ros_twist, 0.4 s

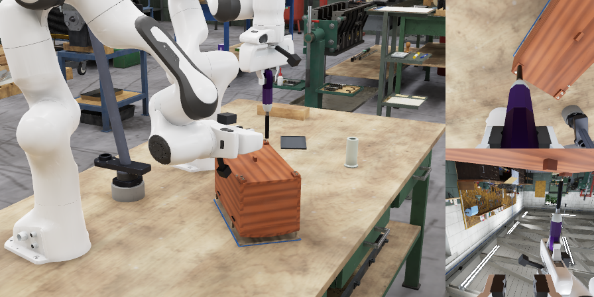R 425 -65 285, 25 96 -7, -97 25 -1, 25. L 379 177 367, -1 0 -100, -26 -97 0, 28. Camera 1131 -1455 757, -46 83 -32, 88 48 -1

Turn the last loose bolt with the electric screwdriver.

right_twist: {linear: {x: 0.000, y: 0.000, z: 0.000}, angular: {x: 0.00, y: 0.00, z: 0.00}}
right_gripper: {position: 0.025}
left_twist: {linear: {x: -0.003, y: 0.001, z: 0.001}, angular: {x: 0.00, y: 0.00, z: 0.00}}
left_gripper: {position: 0.000}
